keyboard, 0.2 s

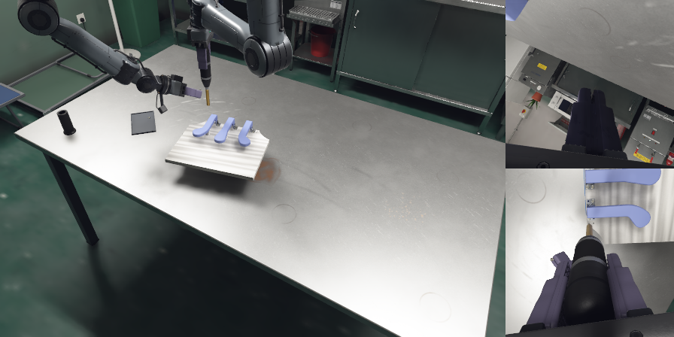R -156 571 1141, -2 100 0, -14 0 -99, 36. L -204 742 1223, 79 48 38, -57 33 75, 2. Base. Camera 900, 1 68 74, 100 -1 0

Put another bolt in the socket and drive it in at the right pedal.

R> x36 L> d35 r12 s8 i15 e5 l1 x2
